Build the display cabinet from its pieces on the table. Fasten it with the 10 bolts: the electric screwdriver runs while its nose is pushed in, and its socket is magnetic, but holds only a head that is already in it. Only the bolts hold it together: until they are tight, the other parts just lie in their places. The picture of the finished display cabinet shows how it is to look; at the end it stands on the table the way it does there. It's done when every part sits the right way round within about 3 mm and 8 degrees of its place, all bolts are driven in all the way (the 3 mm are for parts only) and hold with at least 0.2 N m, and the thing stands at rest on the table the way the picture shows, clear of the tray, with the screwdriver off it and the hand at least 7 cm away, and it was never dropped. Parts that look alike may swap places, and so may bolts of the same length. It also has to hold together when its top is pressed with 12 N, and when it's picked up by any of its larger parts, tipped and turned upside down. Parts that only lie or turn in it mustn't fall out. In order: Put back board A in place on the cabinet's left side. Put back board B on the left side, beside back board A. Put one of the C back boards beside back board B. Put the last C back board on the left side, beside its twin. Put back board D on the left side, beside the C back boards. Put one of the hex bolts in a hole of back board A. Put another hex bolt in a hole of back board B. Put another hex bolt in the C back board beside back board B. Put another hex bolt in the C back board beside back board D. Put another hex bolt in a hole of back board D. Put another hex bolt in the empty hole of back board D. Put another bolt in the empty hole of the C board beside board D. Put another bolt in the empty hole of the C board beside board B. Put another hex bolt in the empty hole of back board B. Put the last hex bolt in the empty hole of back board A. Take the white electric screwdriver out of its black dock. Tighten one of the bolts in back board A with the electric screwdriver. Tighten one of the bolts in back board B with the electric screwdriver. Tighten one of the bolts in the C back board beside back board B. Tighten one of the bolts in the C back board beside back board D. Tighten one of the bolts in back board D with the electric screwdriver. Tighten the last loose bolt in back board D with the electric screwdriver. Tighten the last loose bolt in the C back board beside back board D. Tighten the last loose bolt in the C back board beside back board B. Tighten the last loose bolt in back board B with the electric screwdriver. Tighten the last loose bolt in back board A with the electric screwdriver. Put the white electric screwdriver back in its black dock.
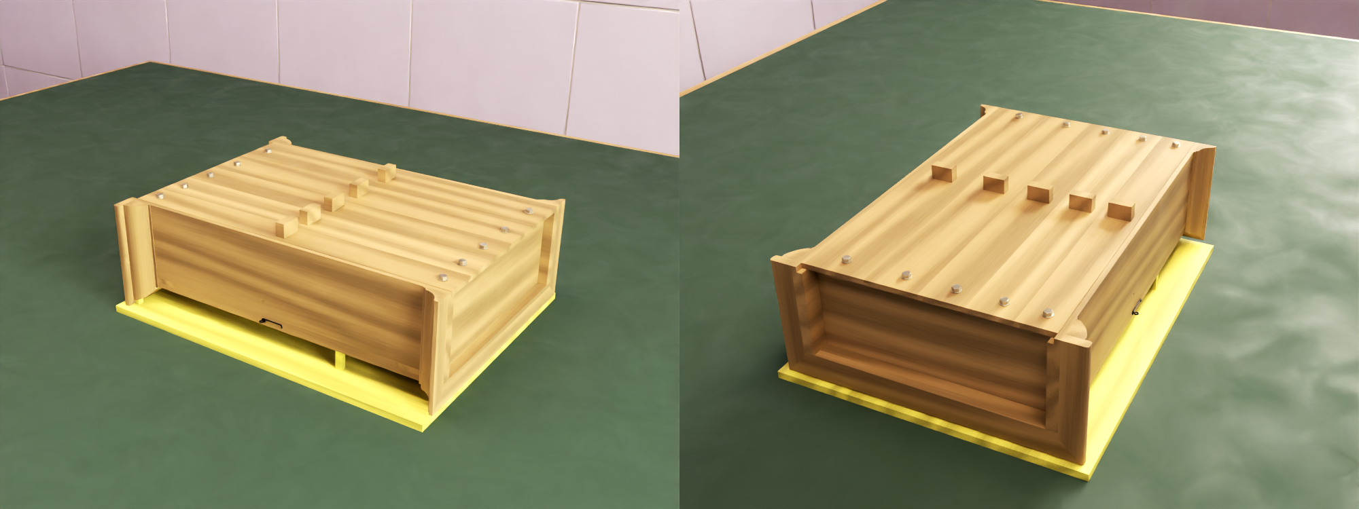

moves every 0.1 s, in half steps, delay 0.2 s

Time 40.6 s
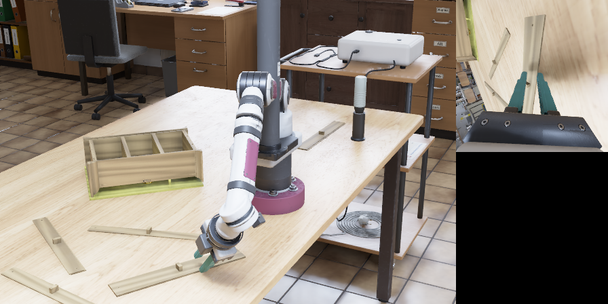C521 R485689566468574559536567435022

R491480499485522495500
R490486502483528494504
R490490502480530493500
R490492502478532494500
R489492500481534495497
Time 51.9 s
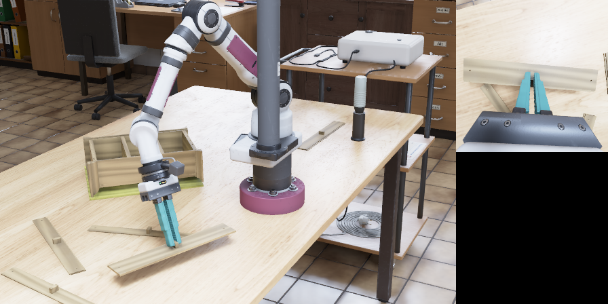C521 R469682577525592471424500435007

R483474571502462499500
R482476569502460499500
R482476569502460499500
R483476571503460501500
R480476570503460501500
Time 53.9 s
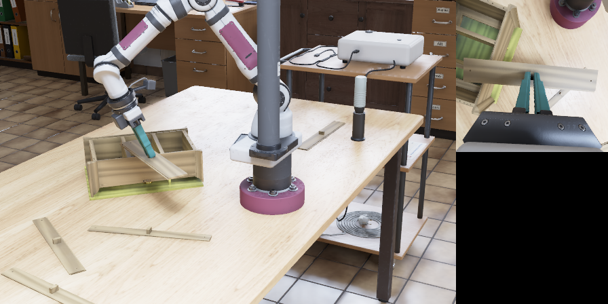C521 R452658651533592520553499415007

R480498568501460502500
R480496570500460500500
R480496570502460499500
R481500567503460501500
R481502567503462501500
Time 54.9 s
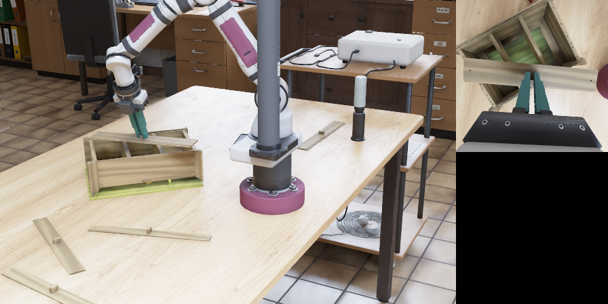C521 R443658687512593536595499470007

R482502569500460500500
R481504567500462500500
R483508565503464501500
R482514559503466501500
R487522544501474502500
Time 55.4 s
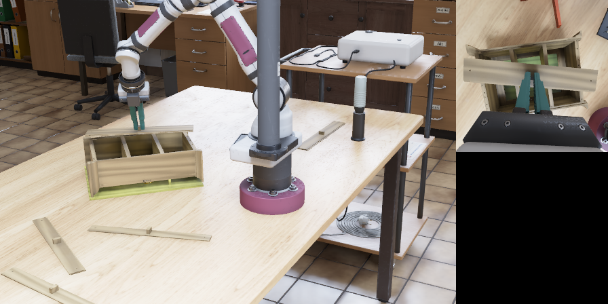C521 R438658706499593537600499505007

R491528527501484502500
R496526512
R500520504
R499510503500498500500
hold
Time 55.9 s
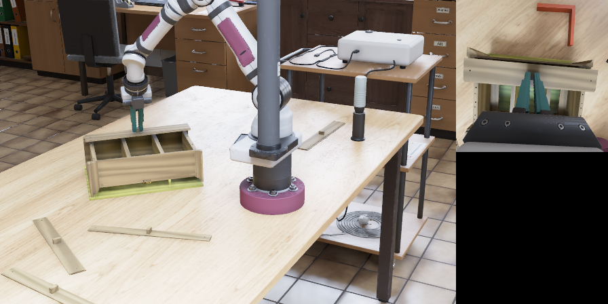C521 R435664716491593537597499524007

R500500500
hold
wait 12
R501502502501500502500
R500508504
R500508504
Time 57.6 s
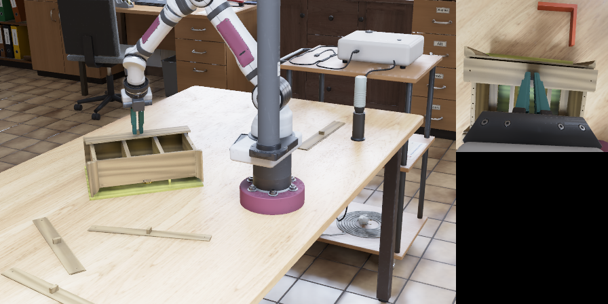C521 R435665716491593537597500525007

R501506504
R501504502
R500504500
hold
R498504501
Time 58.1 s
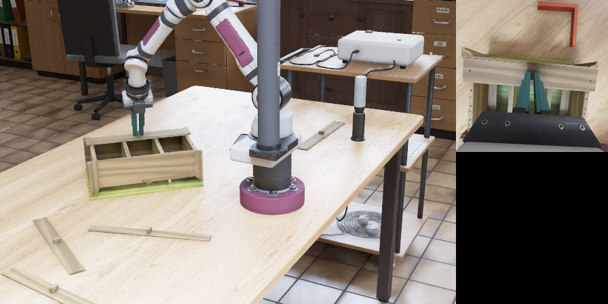C521 R435667717490592537597500525007

hold
R499504503
hold
R498506501
hold
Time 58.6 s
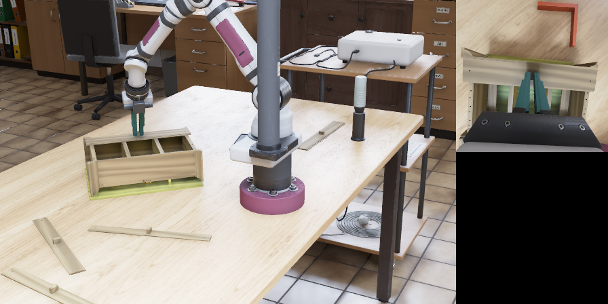C521 R435667718491593537597500525007

R499504498
R499506498
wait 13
R499504498
R499502498500500500514
hold
hold
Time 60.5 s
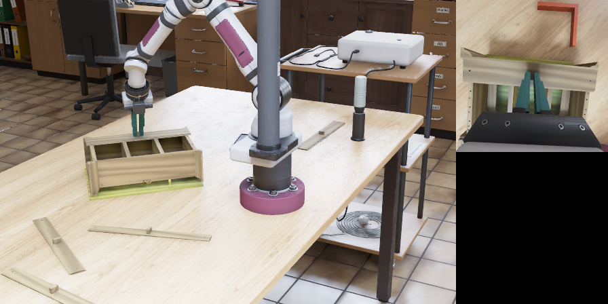C521 R435667718490592537597500525007

hold
hold
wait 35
R500494500
R501486502
R510476505498504501500
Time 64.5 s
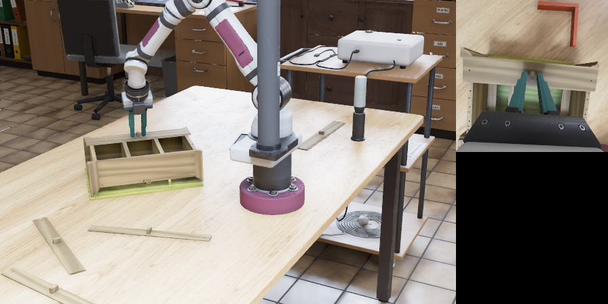C521 R435668717490592537597500525021

R523468510498510501500
R541468518500520500500
R560474528500530500500
R573484533500536500500
R581494537499538498500
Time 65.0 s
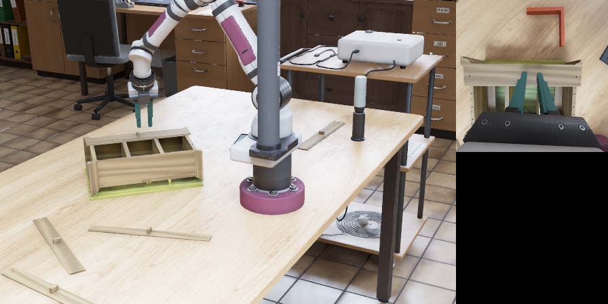C521 R442661720493593537599501515021

R583498536499540498500
R585500535499540498504
R585506535499540498500
R583510536499540498500
R583512536499540498497
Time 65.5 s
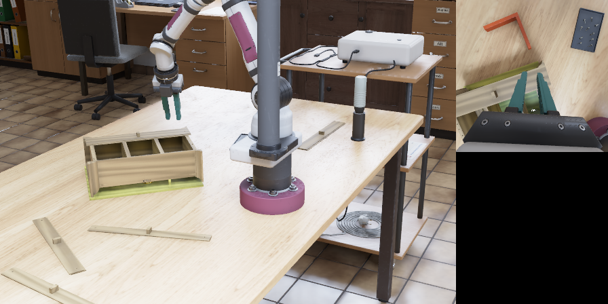C521 R463659729506593536598502480023

R585512535500540500500
R582516534500540500500
R580518535499540498500
R582516534499540498500
R584514534500540500500
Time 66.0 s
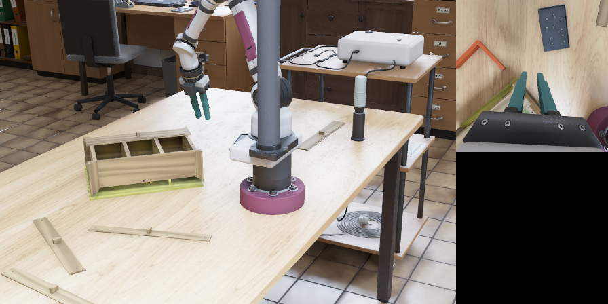C521 R485663738517594530585502447022

R584514534500540500500
R583512536501540497504
R585512535501540497500
R584514534500540500500
R582516534500540500500
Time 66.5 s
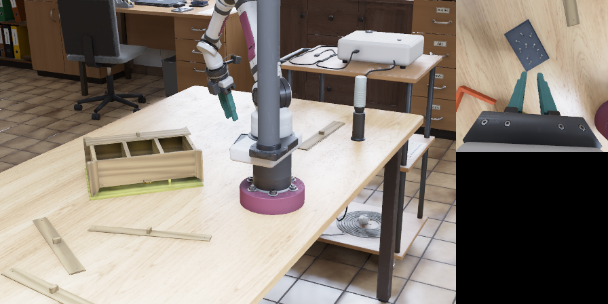C521 R506667747526594521560502420026

R582514534500540500500
R582514534500540500500
R583516536502538499500
R581516537501538497503
R581516537500540500500
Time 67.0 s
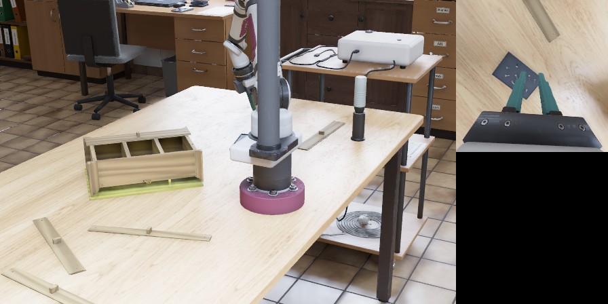C521 R528670755530595510527501404026

R581516537500540500500
R585516535500538500495
R584516534502538499500
R584518534502540499500
R584518538500540500500
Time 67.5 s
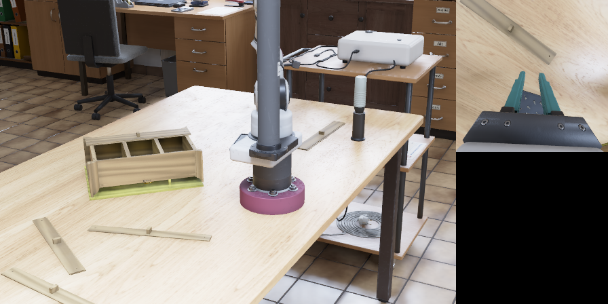C521 R549675765530595498492500400024

R583516541501538502500
R579514538503536501500
R573512533502534499500
R558510527502528499500
R541508518502518499500
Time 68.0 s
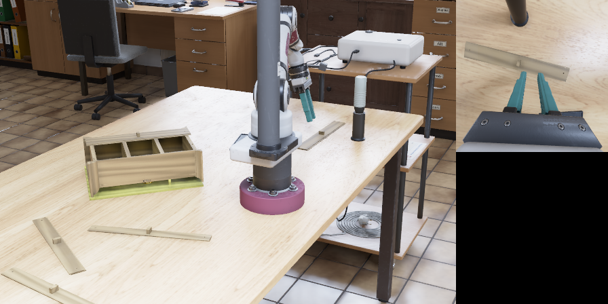C521 R569678774525596488458499409024

R525504509502510499500
hold
hold
hold
hold
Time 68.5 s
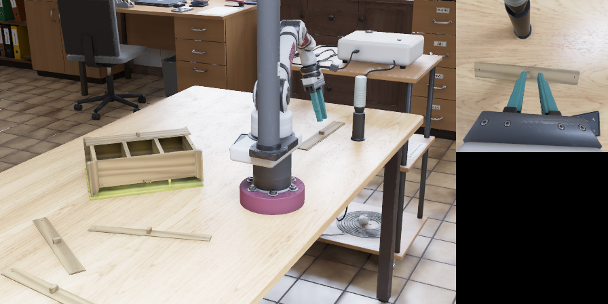C521 R577680777524596485447500415024

hold
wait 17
R501504502
R499508503501500502500
R500518504501500504503
R500530506504500505500
